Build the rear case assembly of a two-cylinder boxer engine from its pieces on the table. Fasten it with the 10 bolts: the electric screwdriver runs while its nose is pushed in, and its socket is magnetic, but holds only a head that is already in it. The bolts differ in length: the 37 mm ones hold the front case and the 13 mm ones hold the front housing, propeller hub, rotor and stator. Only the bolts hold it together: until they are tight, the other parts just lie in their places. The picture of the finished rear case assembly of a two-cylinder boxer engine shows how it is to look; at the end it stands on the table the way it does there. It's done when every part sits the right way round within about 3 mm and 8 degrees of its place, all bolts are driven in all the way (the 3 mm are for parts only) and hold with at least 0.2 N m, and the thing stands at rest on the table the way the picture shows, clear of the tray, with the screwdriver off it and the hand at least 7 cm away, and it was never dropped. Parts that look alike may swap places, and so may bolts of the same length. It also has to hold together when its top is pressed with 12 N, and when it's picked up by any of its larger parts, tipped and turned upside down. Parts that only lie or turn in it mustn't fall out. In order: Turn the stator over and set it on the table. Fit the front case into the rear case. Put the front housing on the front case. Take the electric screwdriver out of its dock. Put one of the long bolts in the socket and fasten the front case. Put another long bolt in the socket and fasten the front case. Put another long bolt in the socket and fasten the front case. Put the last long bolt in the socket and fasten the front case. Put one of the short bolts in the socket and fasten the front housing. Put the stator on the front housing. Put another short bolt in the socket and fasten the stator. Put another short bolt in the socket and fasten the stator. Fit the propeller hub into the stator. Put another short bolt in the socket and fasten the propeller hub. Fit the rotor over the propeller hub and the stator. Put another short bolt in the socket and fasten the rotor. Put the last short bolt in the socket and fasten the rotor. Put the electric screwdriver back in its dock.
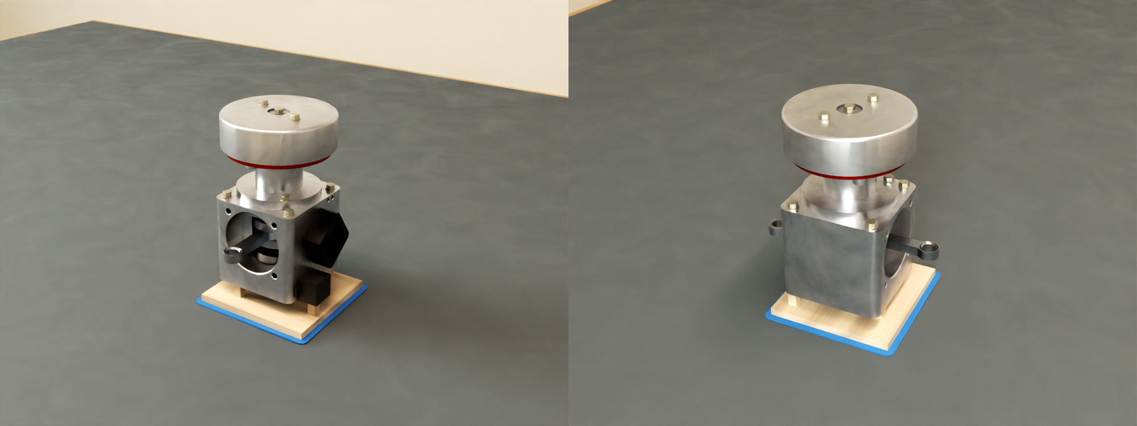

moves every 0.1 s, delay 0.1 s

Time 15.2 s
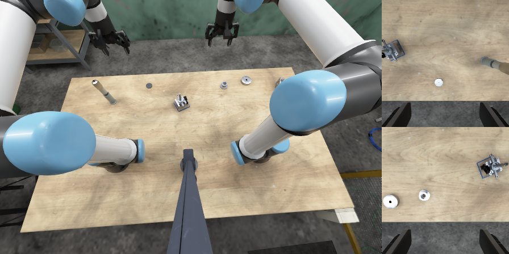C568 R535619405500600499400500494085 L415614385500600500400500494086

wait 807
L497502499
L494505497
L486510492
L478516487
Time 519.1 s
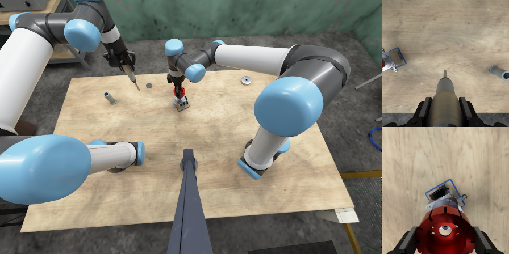C568 R482670374500600500496500400068 L423627375500600500400500494038

hold
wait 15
R501502500
R501505500
R501508500
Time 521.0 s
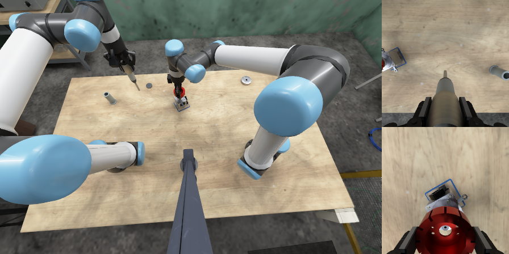C568 R482671374500600500496500400068 L423627375500600501400500494038

R500509500
R500510500501500500500
R500508500
R500505500
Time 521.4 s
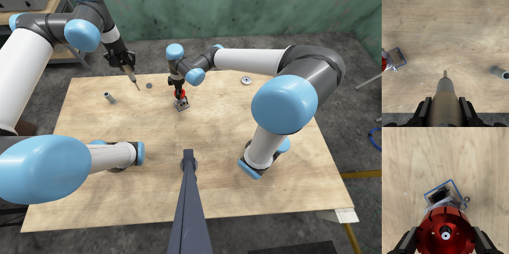C568 R482675374500600501496501400068 L423627375500600501400500494038

hold
R500500500
hold
hold
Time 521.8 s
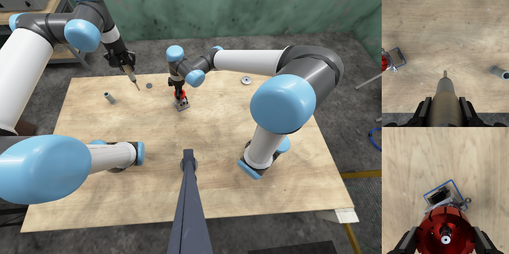C568 R482676374500600501496501400068 L423627375500600501400500494038

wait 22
R500501499
R500503499
R500503500
R500502500
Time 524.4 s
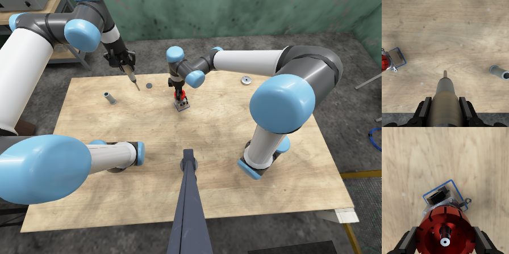C568 R482677374500600501496501400068 L423627375500600501400500494038

hold
R500499500
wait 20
R500500500500500500517 L501498500
L504496501
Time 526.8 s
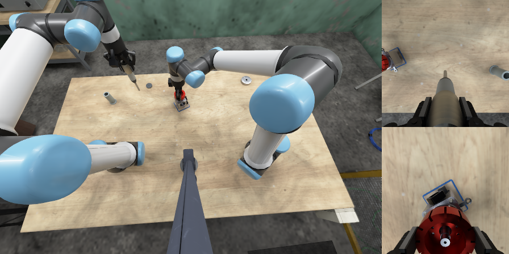C568 R482677374500600501496501400068 L423627375500600500400500494038

L510492502
R501497500 L519486504
R501492499 L527480506
R502486499500501500500 L531478507
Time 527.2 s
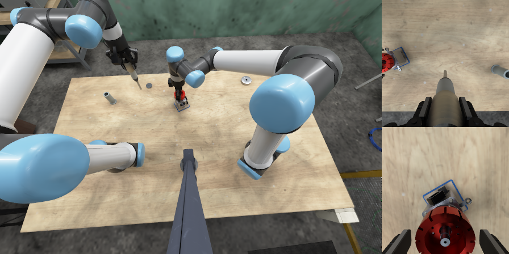C568 R482677374500600501496501400085 L427623376500600501400500494038

R504483500500502500497 L535476508
R513485500500505500500 L537478508
R524490498499510500493 L539481508
R534497497499514500500 L541488509
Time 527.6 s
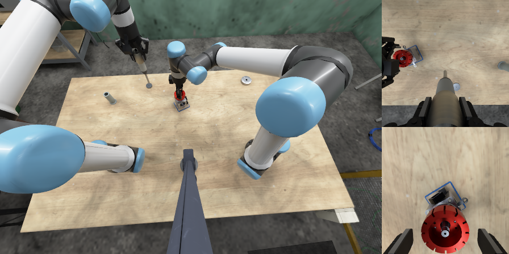C568 R485671373500600501492501400082 L442614380499600501400499494038

R541504497500517500496 L542494509
R543507497500518500500 L542497509
R545507497500519500496 L543498509
R545506497500519499500 L543499510
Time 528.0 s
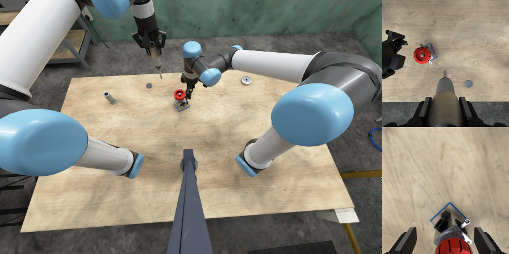C568 R502671372499600501468500405074 L461610383499600500400499494038

R545506497500518499496 L544500510
R546506498500519499500 L545500510
R547506498500519499496 L544500509
R547507497499519499500 L545499509
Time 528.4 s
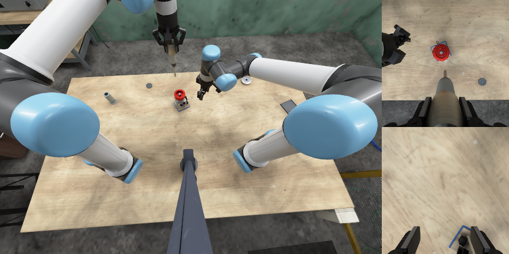C568 R522674371499600501442500419066 L480610388499600500400499494038

R545507497499519499495 L544497510
R546507498500519499500 L544495510
R546507498500519499496 L542493509
R545506497500519499500 L538493508
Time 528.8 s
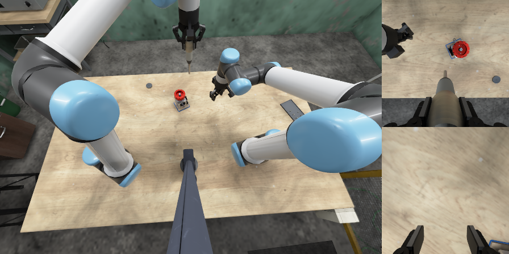C568 R543677370499600501421499439058 L500609392499600500400499494038

R546505497500518499495 L533495507
R547505497500518499500 L524496505
R548506497500520499496 L515497504
R547506497499519499500 L507498502
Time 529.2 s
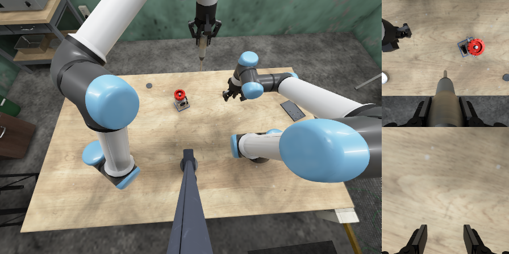C568 R563680368499600501407499464049 L514607395499600500400499494038

R546507497499519499496
R546507498500519499500
R546506498500518499495
R546506498500518499500
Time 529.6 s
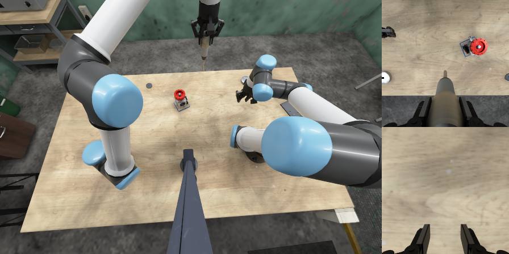C568 R583683367498600501400498493042 L516607395500600500400500494038

R545506497499519499496 L500499500
R546506496499519499500
R546507496500518498495
R548507497500519498500
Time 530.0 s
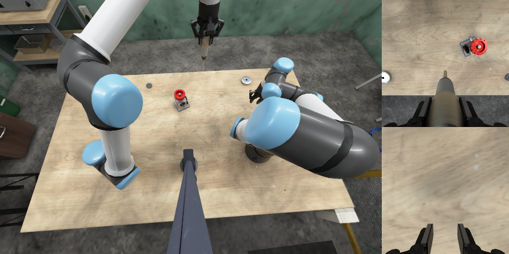C568 R603685365498600500402498521034 L516607395500600500400500494038

R548506498500519499496
R547506498499519499500
R546507498499519499495
R546507498500519499500
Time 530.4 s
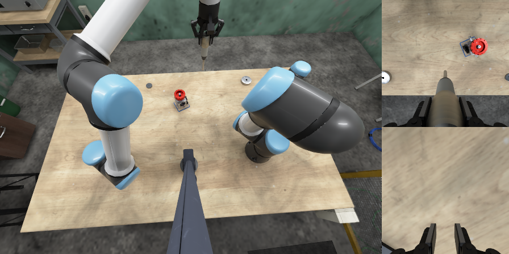C568 R623689364499600501413499549025 L516607395500600501400500494038

R547507497500519499495
R546506497500518499500
R546506497500518499496
R547506497499519499500
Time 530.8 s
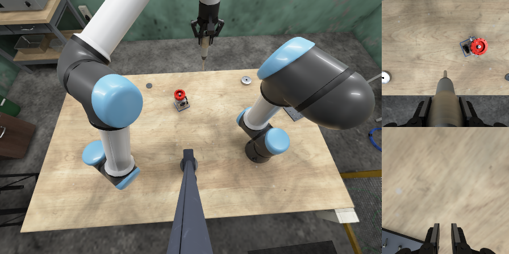C568 R643692363499600501430498571016 L516607395500600501400500494038

R549507497499519499497
R544506498500518499500
R538505498500515499500
R528503499500511499500
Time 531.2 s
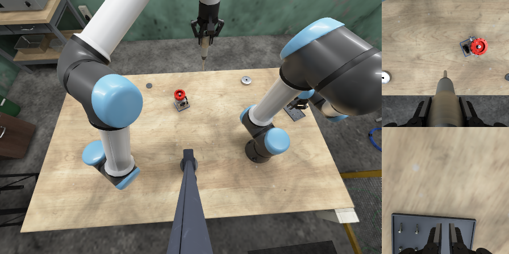C568 R663694361498600500453499588010 L516607395500600501400500494038

R517502500500507499500
R508501500
R502500500500500499503
R500499500500500499503
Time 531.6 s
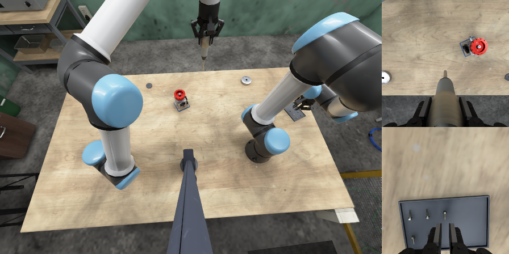C568 R672696361499600500464499593010 L516607395500600500400500494038

R500500500500500500503
R500500500500500500496
hold
hold
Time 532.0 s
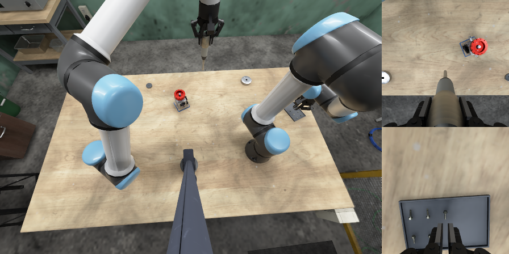C568 R672695361499600500464499593008 L516607395500600500400500494038

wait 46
R500501500
R500505500
R500509500
R500511500
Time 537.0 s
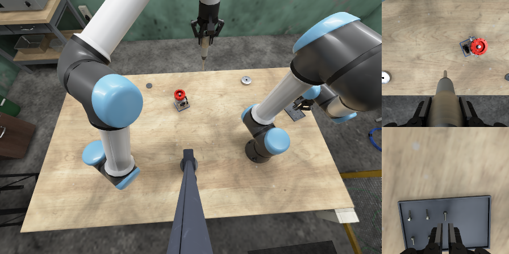C568 R672697361499600500464500593007 L516607395500600500400500494038

R500513500500499500500
R500511500
R500508500
R500505500
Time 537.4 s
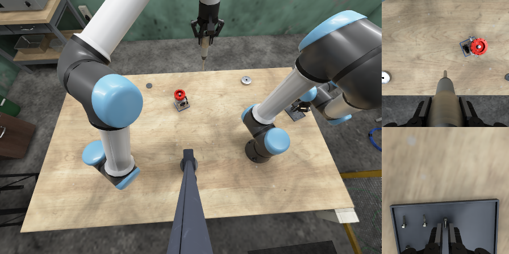C568 R672702361499600500463500593007 L516607395500600501400500494038

hold
R500501500
hold
R500500500
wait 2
R500500500500500500493
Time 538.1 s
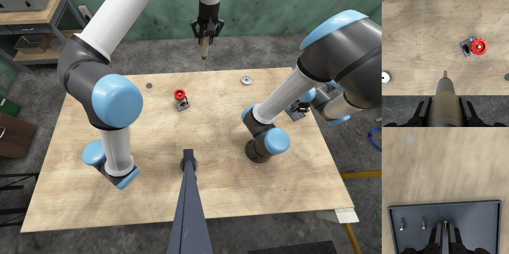C568 R672703361500600500463500593007 L516607395500600500400500494038

hold
hold
hold
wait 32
R500498500
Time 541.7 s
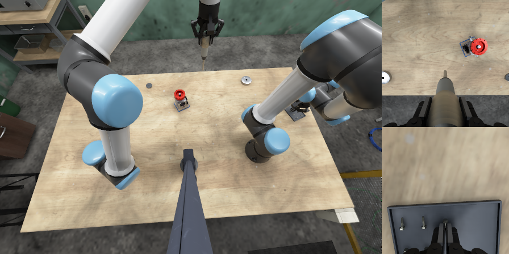C568 R672703361500600500463500593002 L516607395500600500400500494038

R500495500
R496491501500500501500
R489487503499500503500
R479486505497500505500
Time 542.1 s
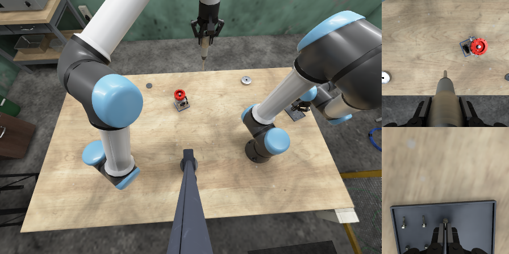C568 R670700361499600500463499593002 L516607395500600500400500494038

R469487507496499508500
R461488509495499510500
R457488510494499512500
R454489511494499512500
